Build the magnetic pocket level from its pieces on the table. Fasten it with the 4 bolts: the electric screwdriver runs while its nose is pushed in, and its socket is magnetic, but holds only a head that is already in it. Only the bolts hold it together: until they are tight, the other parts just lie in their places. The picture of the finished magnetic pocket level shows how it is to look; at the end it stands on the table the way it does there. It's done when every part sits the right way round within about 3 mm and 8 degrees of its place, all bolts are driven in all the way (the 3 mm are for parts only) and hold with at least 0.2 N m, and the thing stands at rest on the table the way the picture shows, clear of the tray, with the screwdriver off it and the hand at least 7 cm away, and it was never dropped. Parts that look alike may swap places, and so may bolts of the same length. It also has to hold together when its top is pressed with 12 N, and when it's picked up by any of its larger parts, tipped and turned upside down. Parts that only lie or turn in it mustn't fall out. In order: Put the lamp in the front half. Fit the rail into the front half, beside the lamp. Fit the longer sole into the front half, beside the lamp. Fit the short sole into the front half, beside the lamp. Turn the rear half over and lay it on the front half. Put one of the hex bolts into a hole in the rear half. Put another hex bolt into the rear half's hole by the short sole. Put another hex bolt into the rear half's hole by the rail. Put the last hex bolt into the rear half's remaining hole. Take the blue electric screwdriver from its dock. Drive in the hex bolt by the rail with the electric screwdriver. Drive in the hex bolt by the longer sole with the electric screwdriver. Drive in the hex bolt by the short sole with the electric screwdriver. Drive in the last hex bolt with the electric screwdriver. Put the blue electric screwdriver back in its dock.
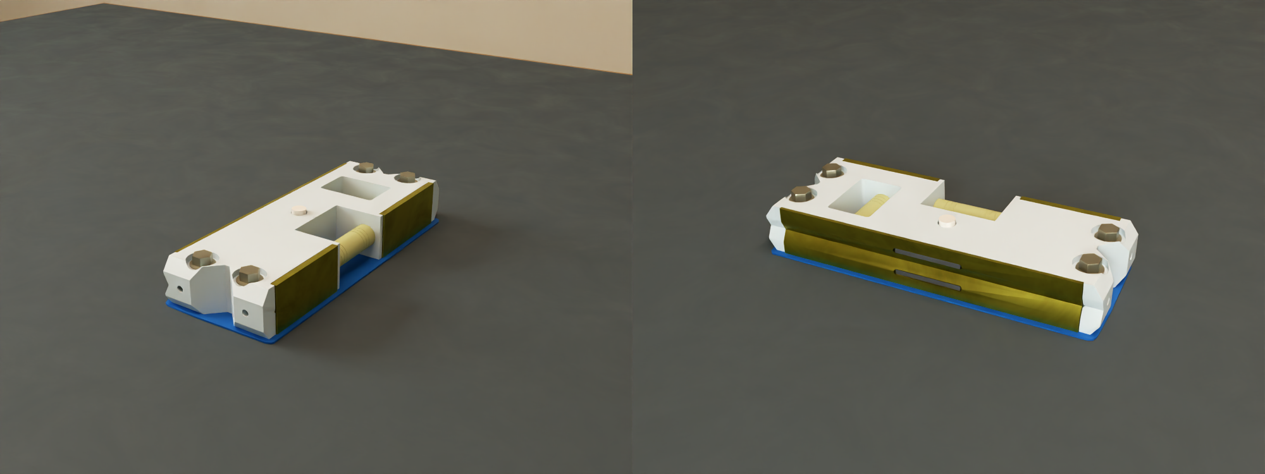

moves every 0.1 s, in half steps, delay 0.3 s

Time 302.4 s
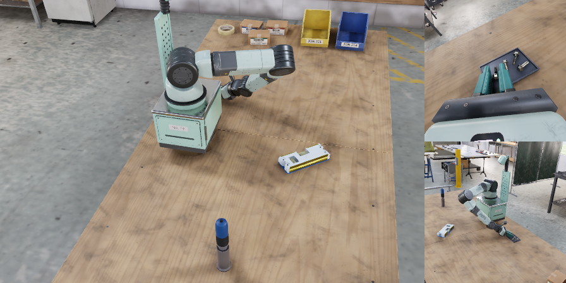C540 R487793685435550557566500575019e554705603

hold
hold
hold
R500500500500500500481
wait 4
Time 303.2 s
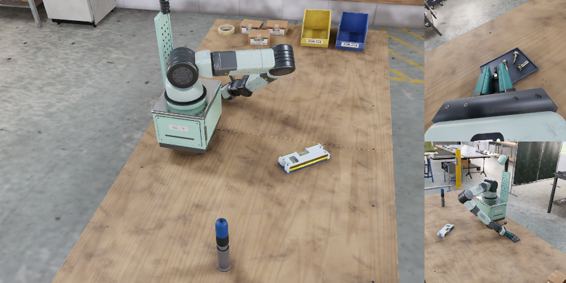C540 R487793686435550557566500575014e554705603

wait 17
R502492501
R502482501
R513476498497500501500
R531478495495502501500
R553484489484506504500
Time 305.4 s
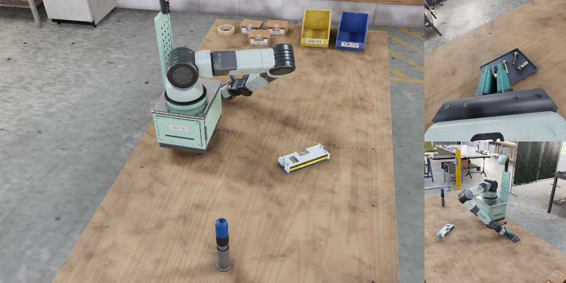C540 R487791686435550557566500575013e554704603

R573490482473512507500
R586490480467514509500
R595492479467516509500
R596492475467518509500
